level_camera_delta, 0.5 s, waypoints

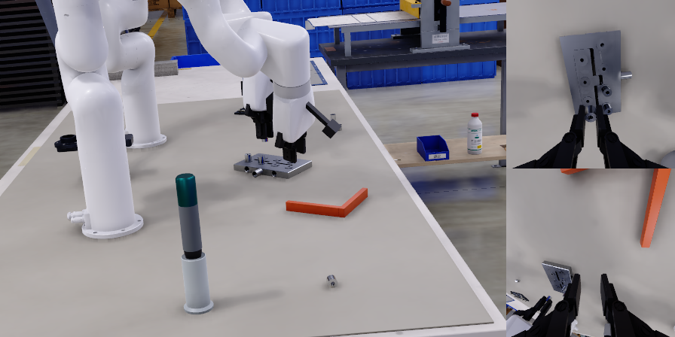R 53 471 1631, -1 93 37, -58 30 -76, 28. L -9 493 1896, 0 99 -13, -69 -10 -72, 15. Camera 588, -2 30 95, 100 7 0

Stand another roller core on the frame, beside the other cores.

R510509386488431477500 L494518503516500500485
